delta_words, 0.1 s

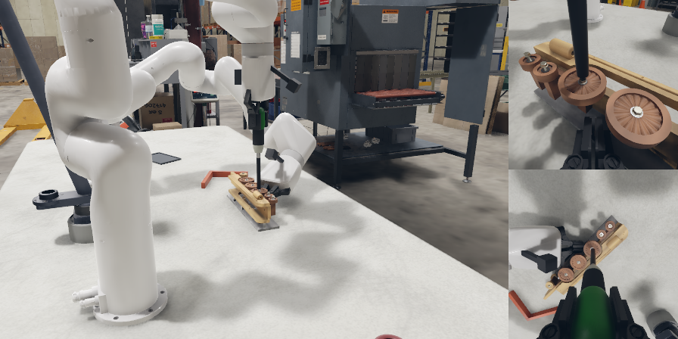R 8 183 1045, 0 100 -1, -43 -1 -90, 34. L 24 411 1087, -48 41 -77, -85 0 53, 3. Camera 1201, 0 29 96, 100 1 0

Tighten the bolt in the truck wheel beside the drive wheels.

R right 6 up 19 near 8 tipnear 1 close 34 L left 1 down 5 tipaway 0 open 3
